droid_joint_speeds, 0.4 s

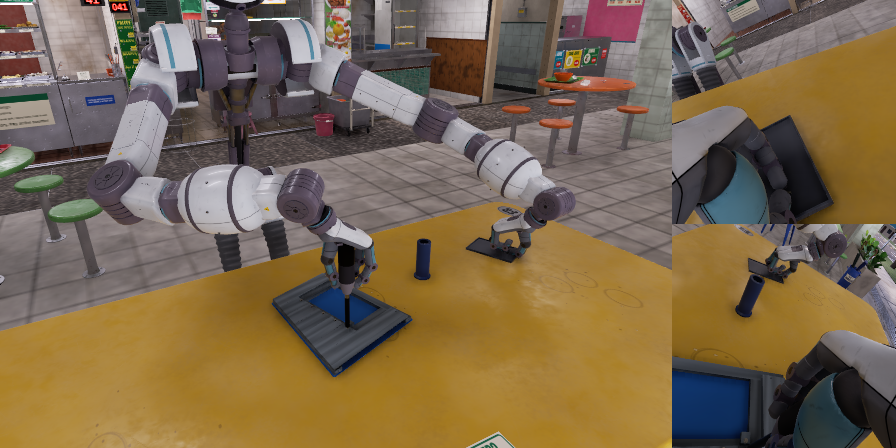R joints 75 26 -63 84 80 -70 -37, 721 30 908, -2 -6 -100, 10 99 -6, 20, tips 22 32 152, 33 68 153, 10 78 154. L joints 74 47 -70 39 83 -107 -164, 608 643 761, -7 11 -99, 91 42 -1, 0, tips 25 -47 132, 28 -70 134, 9 -54 90. Torso joints 517. Base. Camera 1529 -368 1458, -83 38 -42, 43 90 -3

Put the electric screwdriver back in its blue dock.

[0.00, 0.00, 0.00, 0.00, 0.00, 0.00, 0.00, 0.96, 0.000, 0.000, 0.000, 0.000, 0.000, 0.000, 0.000, 0.000, 0.000, 0.00, 0.00, 0.00, 0.00, 0.00, 0.00, 0.00, 1.00, 0.000, -0.002, 0.002, 0.000, 0.001, 0.003, 0.000, -0.001, -0.013, 0.000, 0.000, 0.000, 0.000]
